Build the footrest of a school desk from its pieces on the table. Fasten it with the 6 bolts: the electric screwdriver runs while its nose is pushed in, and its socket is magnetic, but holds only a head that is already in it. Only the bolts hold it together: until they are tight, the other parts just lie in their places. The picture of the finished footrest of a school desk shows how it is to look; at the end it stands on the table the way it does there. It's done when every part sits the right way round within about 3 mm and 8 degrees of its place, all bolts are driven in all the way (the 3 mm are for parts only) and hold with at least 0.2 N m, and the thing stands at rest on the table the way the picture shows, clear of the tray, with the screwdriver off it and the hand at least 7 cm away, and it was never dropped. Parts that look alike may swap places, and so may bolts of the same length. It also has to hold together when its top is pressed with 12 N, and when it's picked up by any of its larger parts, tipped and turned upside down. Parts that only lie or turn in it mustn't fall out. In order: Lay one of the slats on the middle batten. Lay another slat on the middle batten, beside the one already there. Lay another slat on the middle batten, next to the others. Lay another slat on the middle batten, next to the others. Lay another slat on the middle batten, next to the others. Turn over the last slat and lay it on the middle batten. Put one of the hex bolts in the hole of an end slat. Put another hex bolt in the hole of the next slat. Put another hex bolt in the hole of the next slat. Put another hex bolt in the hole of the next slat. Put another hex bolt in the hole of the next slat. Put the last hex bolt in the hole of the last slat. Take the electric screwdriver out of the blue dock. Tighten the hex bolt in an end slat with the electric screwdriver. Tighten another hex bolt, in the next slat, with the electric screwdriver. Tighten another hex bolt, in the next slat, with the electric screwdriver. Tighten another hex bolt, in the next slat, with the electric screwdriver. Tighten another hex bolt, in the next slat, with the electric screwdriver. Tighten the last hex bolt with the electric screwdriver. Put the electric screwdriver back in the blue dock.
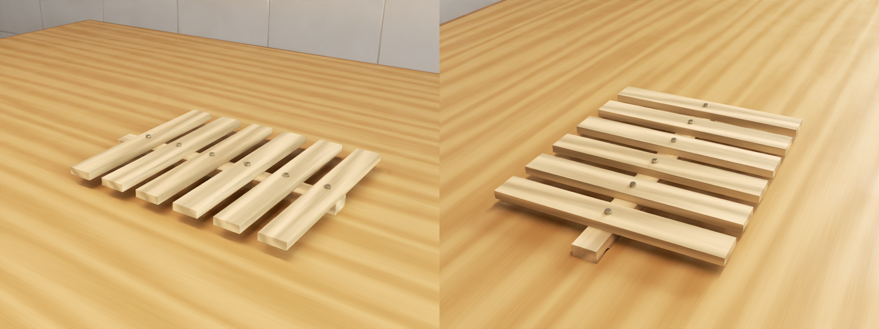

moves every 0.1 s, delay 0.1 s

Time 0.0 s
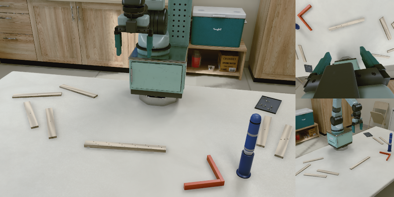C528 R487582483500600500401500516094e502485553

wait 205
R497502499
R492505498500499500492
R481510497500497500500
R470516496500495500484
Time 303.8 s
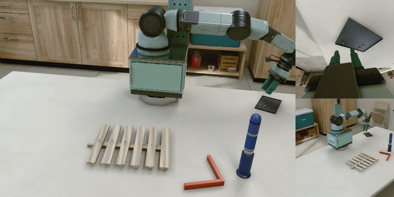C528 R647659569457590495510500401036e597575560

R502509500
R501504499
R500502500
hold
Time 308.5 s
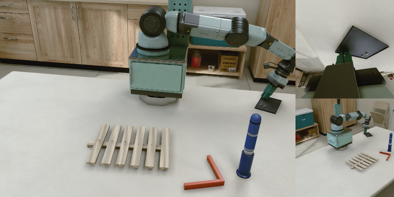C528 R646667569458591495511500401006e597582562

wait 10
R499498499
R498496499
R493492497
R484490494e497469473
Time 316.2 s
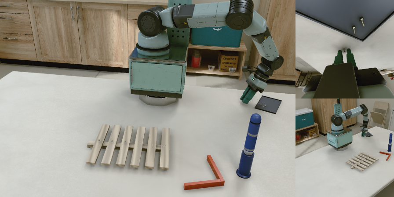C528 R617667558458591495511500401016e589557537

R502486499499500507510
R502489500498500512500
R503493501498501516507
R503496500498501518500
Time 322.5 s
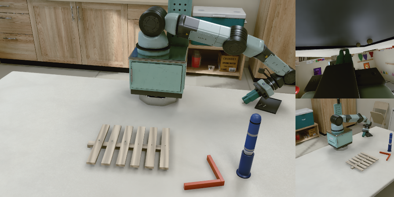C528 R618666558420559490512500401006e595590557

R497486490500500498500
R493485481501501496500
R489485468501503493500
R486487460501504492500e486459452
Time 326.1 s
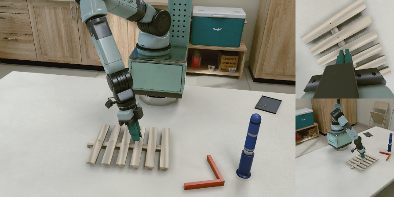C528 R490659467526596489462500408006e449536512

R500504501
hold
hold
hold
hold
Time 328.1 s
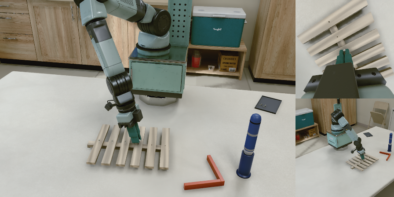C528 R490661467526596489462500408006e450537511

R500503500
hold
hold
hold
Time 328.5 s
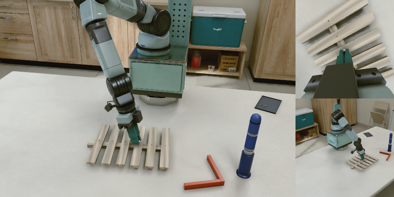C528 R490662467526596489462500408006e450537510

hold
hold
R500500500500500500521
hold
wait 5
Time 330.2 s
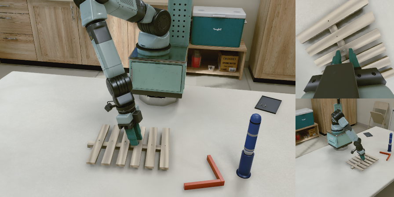C528 R490662467526596489462500408027e450537510

hold
hold
hold
hold
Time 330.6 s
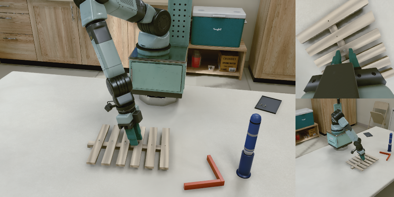C528 R490662467526596489462500408027e450537510

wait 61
R501499500
R501496500
R501490500
R504479499500501499500
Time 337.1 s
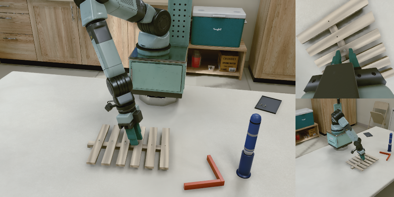C528 R490662467526596489462500408027e450537510

R510469499e500481513
R518461499499502499500
R526456499499502500504
R530454497500502499500
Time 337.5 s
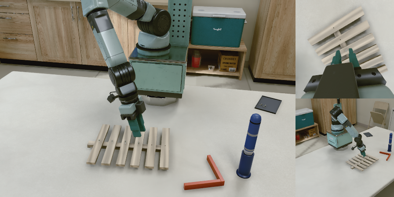C528 R494650467526596488460500408027e451529515

R532451496500502499500
R531452497500503499497
R533453499500503499500e516474515
R536455499500503498500
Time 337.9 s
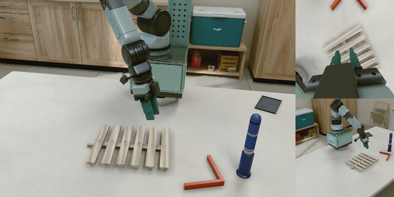C528 R506631466526595487457499410031e459516520

R538458500499503498500
R541460501499503498500
R542461502500504499500
R542464502500504498500
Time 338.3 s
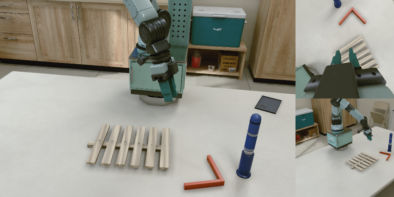C528 R522613466528595484453499412028e467506525

R544465502499504498503
R545467503499504498500
R547468506499505498504
R547471509499505498500
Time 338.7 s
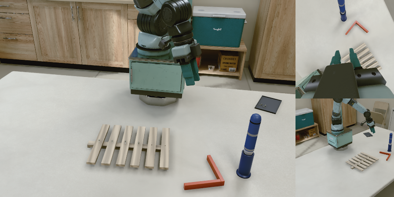C528 R540598467529594482448499415031e479498529

R548473511499505498500
R549477514499505498500
R551480518499505498500
R551485521498505498500e530492510
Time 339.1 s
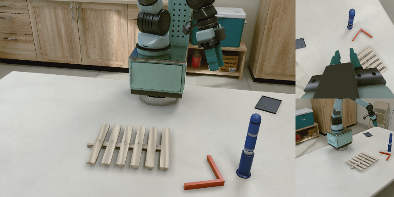C528 R559587471529593479441500419032e492492534

R551490524498506498503
R549496524499506498500
R550500525499505498500
R547506528498505498500
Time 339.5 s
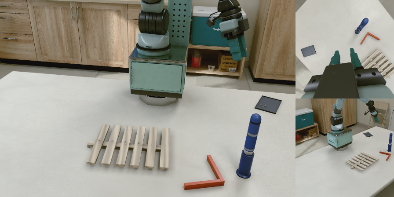C528 R580583480530592474435500424035e505489538

R544511532498506498500
R543515534498506498500
R540519532499505498500
R538522534499505498500
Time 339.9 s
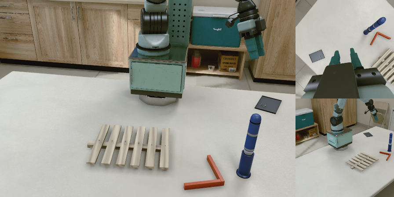C528 R599587493530591469429499430035e519490540

R536524536499505498500
R534527537498505499500
R530531536499505499500e539513503
R528534536499504499500
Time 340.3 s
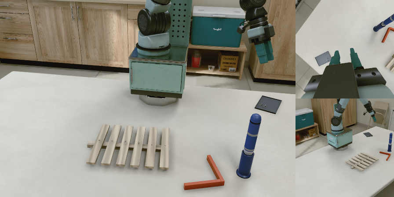C528 R614596507529589466424500435035e534493541

R527537535499504498500
R527538536499504498500
R525538535499504499500
R522538532499504499500
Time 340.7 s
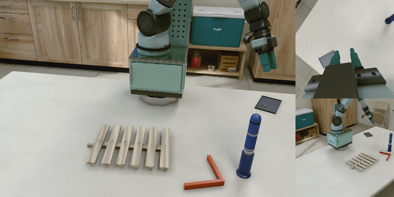C528 R626613523528588463420500440035e556503544

R520541532499504499500e540529510
R517543530499503499500
R516547530499502499500
R515547527499502499500
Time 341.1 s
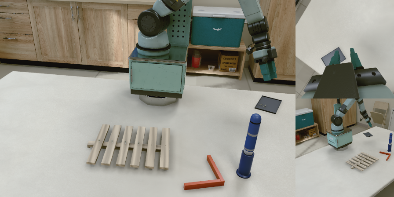C528 R633628534527588460418500443035e568512548

R514547526499503499500
R512544522
R509539517499502499500
R506531510
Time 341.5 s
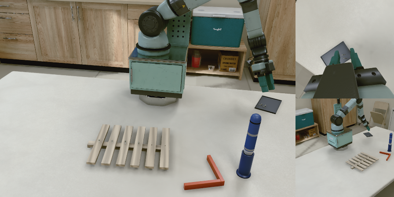C528 R639647545526587458416500446035e582527554

R503524506
R501515502
R501509501
R501504500
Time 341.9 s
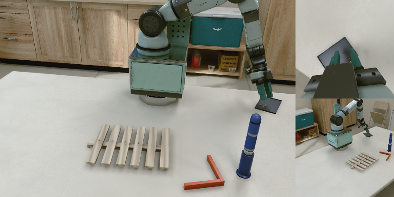C528 R641658548527586457415500447035e588536556

hold
hold
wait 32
R500501500500500500491
R500506499
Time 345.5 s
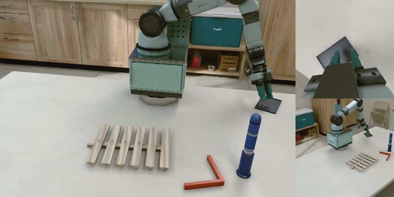C528 R641658547527586457415500447035e588537556

R501511498
R502514498
R502514498
R501513499
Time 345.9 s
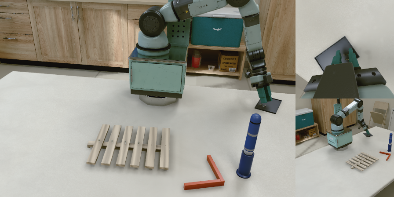C528 R641662547527586457415500447026e589540556

R500510499
R500507500
hold
R500501500
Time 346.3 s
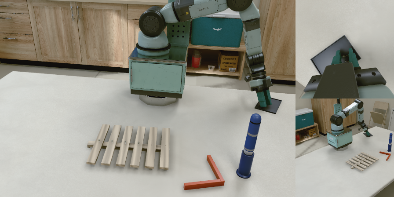C528 R641667546527586457415500447026e591544556

R500500500500500500474
hold
hold
hold
hold
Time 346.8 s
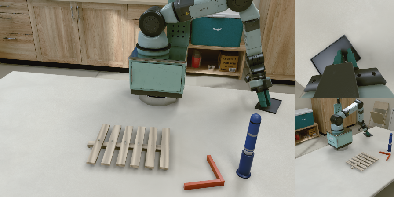C528 R641667547527586457415500447018e591544556

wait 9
R501498500
R502496499
R506494498
R511494496
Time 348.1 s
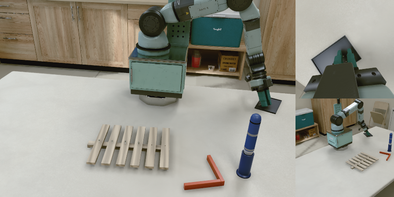C528 R642666546526586457415500447018e591543556

R514497496
R514501496
R511503497
R507505498
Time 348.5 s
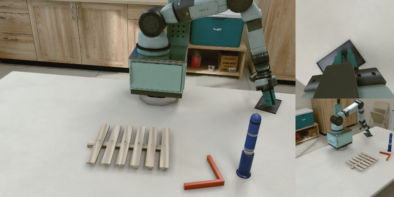C528 R647665545527586457415500447018e591544555

R502505499
R501503500
R500501500
hold
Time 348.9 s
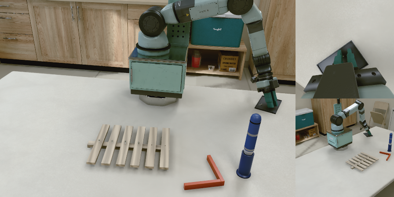C528 R648666544527586457415500447018e592547555

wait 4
R500500500500500500514
R500500500500500500508
hold
hold
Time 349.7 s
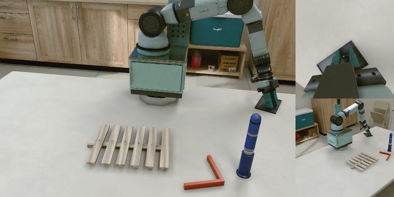C528 R648666544527586457415500447027e592547555

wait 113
R500497500
R500493500
R501488501501503501500
R501485501502506501505
